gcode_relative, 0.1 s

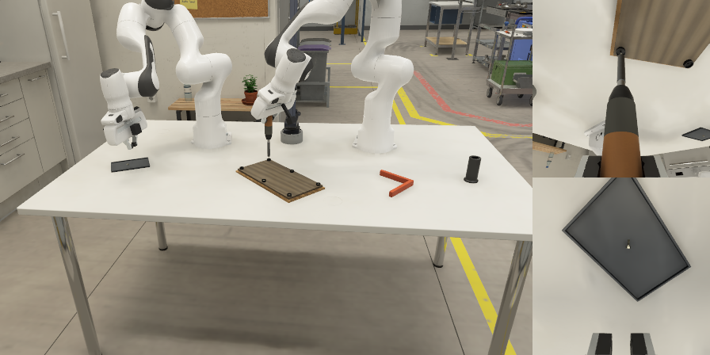R 362 -586 862, -3 13 -99, -97 24 6, 14. L 271 -65 947, -26 -39 -88, 82 -57 1, 30. Camera 1842 160 1439, -90 -14 -42, -14 99 -3

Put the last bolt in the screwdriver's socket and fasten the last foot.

T1 G91 G1 X-7.2 Y-14.6 Z-8.1 A-3.2 B0.0 C-1.0 S14.3
T2 G91 G1 X-0.1 Y-0.1 Z0.0 A0.0 B0.0 C0.0 S0.0
